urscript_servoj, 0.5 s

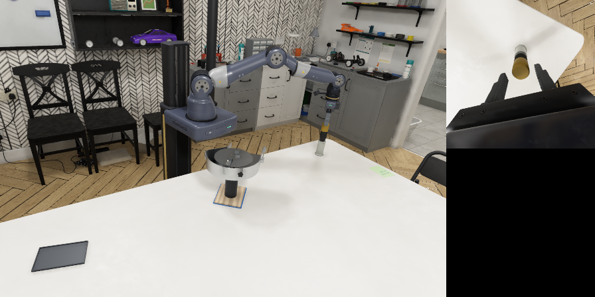R joints -51 72 29 0 79 24, 471 519 199, 0 0 -100, -47 88 0, 55. Torso joints 586. Base. Camera 1176 -892 776, -64 61 -46, 67 74 5
servoj([-0.8984, 1.2615, 0.5102, 0.0044, 1.3758, 0.4105])
rq_move(126)
set_torso([0.586])
set_base([0.000, 0.000, 0.0000])

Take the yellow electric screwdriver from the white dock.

servoj([-0.9001, 1.3102, 0.5288, 0.0021, 1.3033, 0.4126])
